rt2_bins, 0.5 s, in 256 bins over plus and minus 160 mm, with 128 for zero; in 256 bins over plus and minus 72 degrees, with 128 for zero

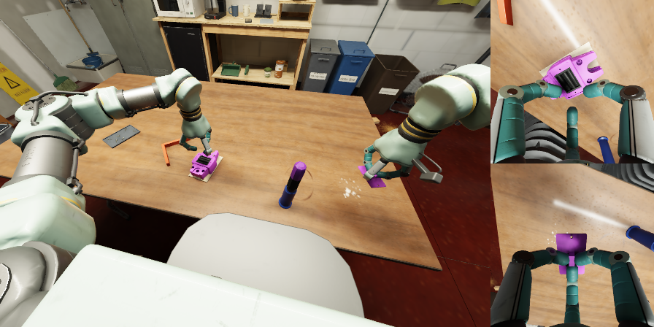R 442 -276 173, 0 0 -100, 22 98 0, 8, tips 0 -13 132, 10 6 132, -10 6 132. L 490 270 105, 0 0 -100, 99 -16 0, 36, tips 0 26 133, 22 -13 133, -23 -13 133. Base. Camera 100 16 557, 61 14 -78, 22 -98 0

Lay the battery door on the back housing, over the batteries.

0 136 129 194 128 128 128 255 128 128 128 128 128 128 128 128 128 128 128 128 128 128 128 190 128 128 128 128 128 128 128 128 128 128 128 128
